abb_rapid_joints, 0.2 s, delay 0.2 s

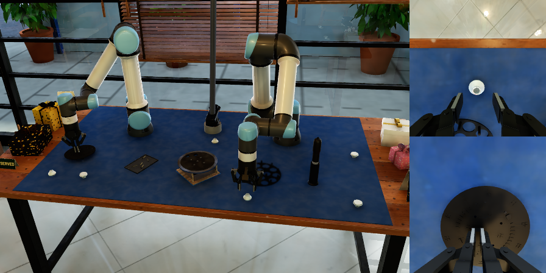R joints -67 2 140 141 85 89, 341 -678 797, 7 5 -100, -42 91 2, 7. L joints 3 21 109 130 90 3, 602 256 827, -1 0 -100, 0 -100 0, 52. Camera 2000 385 1867, -85 -19 -49, -19 98 -4
T_ROB_R: MoveAbsJ [-66.6,1.7,140.3,140.9,84.9,88.7], vmax, fine, tool0;
T_ROB_R: g_MoveTo 7.0;
T_ROB_L: MoveAbsJ [3.0,20.8,109.4,130.2,90.0,2.9], vmax, fine, tool0;
T_ROB_L: g_MoveTo 52.4;

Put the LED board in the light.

T_ROB_R: MoveAbsJ [-66.9,-1.6,139.2,136.4,84.9,87.7], vmax, fine, tool0;
T_ROB_R: g_MoveTo 0.0;
T_ROB_L: MoveAbsJ [3.0,20.8,109.4,130.2,90.1,3.0], vmax, fine, tool0;
